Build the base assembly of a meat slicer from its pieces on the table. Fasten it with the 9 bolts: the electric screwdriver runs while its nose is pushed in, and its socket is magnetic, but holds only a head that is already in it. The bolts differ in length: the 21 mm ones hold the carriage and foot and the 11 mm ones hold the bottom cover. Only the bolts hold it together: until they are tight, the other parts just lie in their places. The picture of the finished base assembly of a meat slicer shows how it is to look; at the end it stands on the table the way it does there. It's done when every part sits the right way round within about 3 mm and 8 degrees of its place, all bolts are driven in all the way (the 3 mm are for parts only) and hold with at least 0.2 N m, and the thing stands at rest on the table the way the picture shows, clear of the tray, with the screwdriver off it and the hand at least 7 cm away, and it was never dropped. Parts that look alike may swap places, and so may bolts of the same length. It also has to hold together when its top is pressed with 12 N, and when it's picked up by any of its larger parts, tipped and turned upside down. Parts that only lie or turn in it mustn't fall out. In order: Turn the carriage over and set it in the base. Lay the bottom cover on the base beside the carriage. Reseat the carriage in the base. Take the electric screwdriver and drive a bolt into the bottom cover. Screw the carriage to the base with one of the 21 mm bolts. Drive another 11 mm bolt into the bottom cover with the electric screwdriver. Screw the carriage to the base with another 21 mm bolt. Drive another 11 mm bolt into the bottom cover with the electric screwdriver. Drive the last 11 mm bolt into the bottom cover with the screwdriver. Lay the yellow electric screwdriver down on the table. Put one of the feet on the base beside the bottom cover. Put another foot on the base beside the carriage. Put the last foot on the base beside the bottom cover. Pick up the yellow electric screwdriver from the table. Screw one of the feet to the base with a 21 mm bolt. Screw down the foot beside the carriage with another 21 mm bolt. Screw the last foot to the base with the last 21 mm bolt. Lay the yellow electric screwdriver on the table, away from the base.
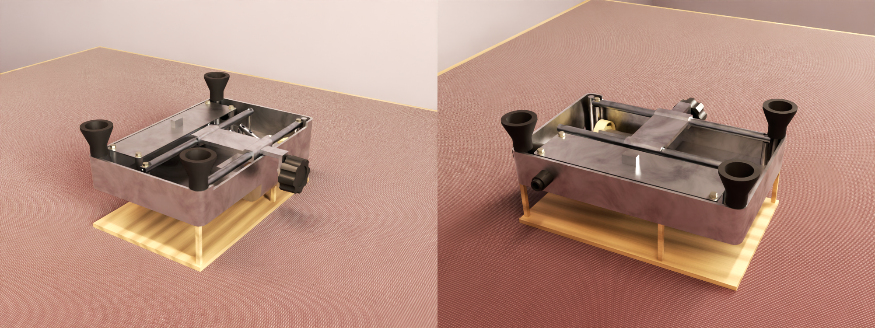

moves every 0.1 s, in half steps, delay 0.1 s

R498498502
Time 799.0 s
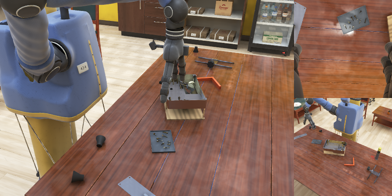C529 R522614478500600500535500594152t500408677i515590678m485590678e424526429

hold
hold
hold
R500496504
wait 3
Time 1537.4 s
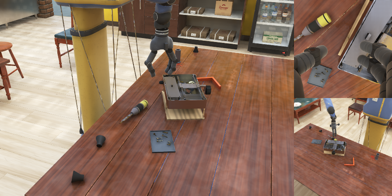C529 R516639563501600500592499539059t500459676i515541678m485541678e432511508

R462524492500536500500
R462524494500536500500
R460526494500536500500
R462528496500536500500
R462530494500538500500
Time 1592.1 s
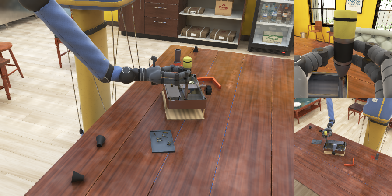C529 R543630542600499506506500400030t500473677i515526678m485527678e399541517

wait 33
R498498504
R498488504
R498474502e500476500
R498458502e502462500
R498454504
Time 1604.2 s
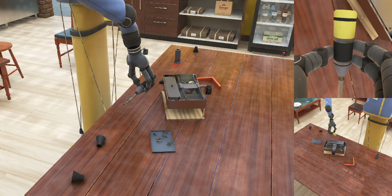C529 R495654553518598509580491440031t500473677i515526678m485526678e393506514

R476584510484488524500e552596504
R480574512488492520500
R488562510492496512500
R492554508494498508500
R496540504
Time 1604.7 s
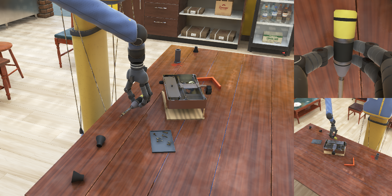C529 R489675554501600501585500447031t500473677i515526678m485526678e404528515

R496528506
R496512504
hold
hold
hold
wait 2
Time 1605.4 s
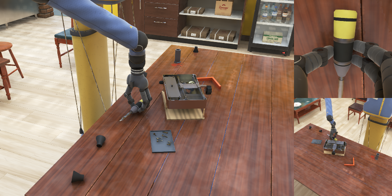C529 R488681555500600500585500447031t500473677i515526678m485526678e406534516

R500498502
R500500502
R500502502
R500502502
R500504502
R498502502
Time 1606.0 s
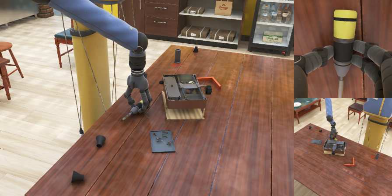C529 R489682555500600500585500447031t500473677i515526678m485526678e406535516

R498500502
R500502500
R500494502
R498494502t500522492m500483495
hold
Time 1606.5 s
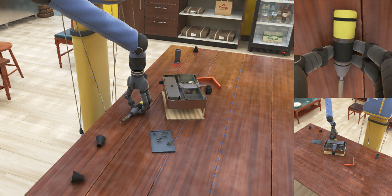C529 R489683555500600500585500447030t500473677i515526677m485526678e406535516

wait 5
R498498502t500519493i500486496m500485495
Rt500508498i500494499m500494499
Rt500499500i500501500m500501500
Rt500498500i500502500m500502500
Rt500497500i500503500m500503500
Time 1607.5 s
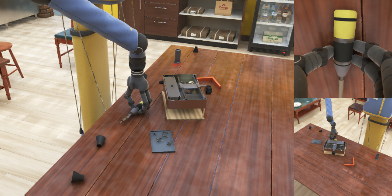C529 R489683555500600500585500447032t500472677i515527678m485527678e406535516

Rt500496500i500504500m500504500
Rt500491500i500508500m500507500
Rt500493500i500505500
Ri500504500
R500496502t500499499i500501500
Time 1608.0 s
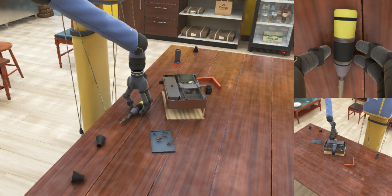C529 R488683555500600500585500447048t500464677i515534678m485534678e406535516

hold
hold
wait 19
R500480502
R502456502
R504440502500494500500
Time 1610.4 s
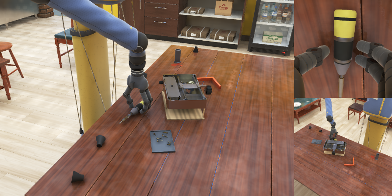C529 R489681555500600500585500447050t500463676i515535678m485536678e406535516

R508438504500486500500i500501500
R512446504500476500500
R512458506500468500500
R514464508500464500500
R516468508500462500500t500499500m500501500
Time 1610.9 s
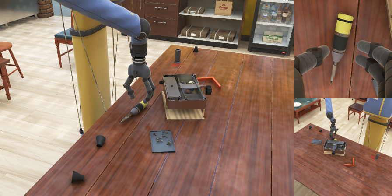C529 R491667555500600500594500466050t500463676i515536678m485536678e405528514

R518468508502462502500
R518468510502462502500
R516468510500462500500
R518468510500462500500i500501500
R518466508500464500500
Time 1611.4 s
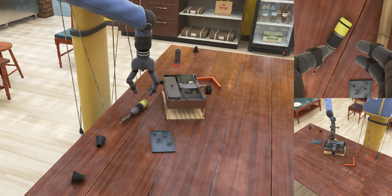C529 R496659557500600501600500501052t500462676i515536678m485536678e407527514

R518468510500464500500
R518470508500462500500
R516470506500462500500t500499500i500501500m500501500
R516472506500464500500
R514476506500464500500
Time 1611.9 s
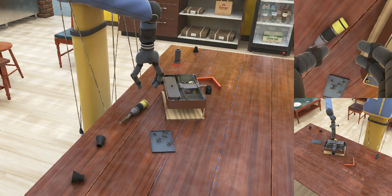C529 R501651559500600501593499536053t500461676i515537678m485537678e410527513

R514480506500462500500
R514482508500462502500i500501500m500501500
R516480510500462500500
R518480508500462500500e516498498
R516480508500464500500
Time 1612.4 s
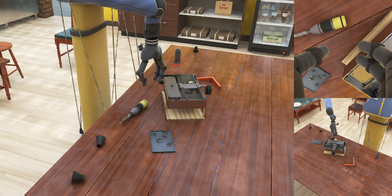C529 R505646560500600501575499566054t500461676i515538678m485538678e413528513

R516480510500464500500t500499500i500501500m500501500
R516480510498462500500
R516482506498462500500
R516482506500462500500
R516484510500464500500t500499500i500501500m500501500e518490496
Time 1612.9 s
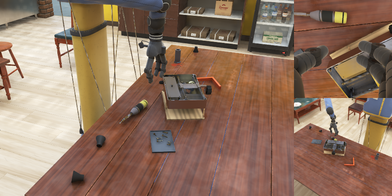C529 R509642561500600501547499588056t500460676i515539678m485538678e418529513

R516484510500462500500
R516484510500462500500e520490496
R516488508500462500500e520484494
R516488506500464500500t500499500m500501500
R516488506500464500500e518488496
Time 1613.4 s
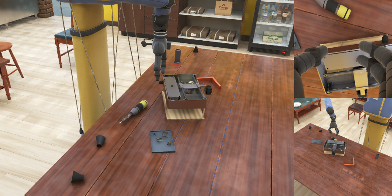C529 R514639563500600501513499599057t500460676i515539678m485539678e424527511

R516488510500462500500e522484496
R518486510500462500500e524480496
R518486510500462500500i500501500e524480496
R518488508500462500500
R516486508500464500500e520484496
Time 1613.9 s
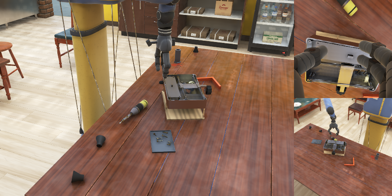C529 R519636564499600501478498597058t500459676i515540678m485540678e431523510

R516488506500464500500
R516488506500462500500t500499500i500501500m500501500e516488498
R514488508500462500500e516484498
R516488508500464500500e518480498
R516492508500462500500
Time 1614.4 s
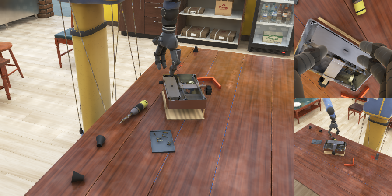C529 R524634565499600501445498584059t500458676i515540678m485540678e437519510

R516494506500462498500t500499500i500501500m500501500
R514496506500464498500e512498498
R516494508500464500500e520484498
R518492510500462500500e524482500
R516492510500462500500t500499500i500501500m500501500
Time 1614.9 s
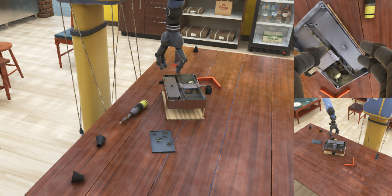C529 R528633566499600502420498559061t500458676i515541678m485541678e443517510

R514496508500462500500
R514492508500462500500
R514494508500464500500e518488500
R516494508500464498500i500501500m500501500e522476498
R518492506500462498500
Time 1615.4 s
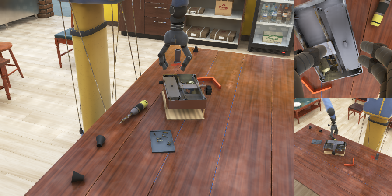C529 R533632568499600501404498527062t500457676i515542678m485542678e449515510

R516494508500462500500
R516496508500464500500
R518500508500464500500
R516498508500462500500
R516498508500462498500
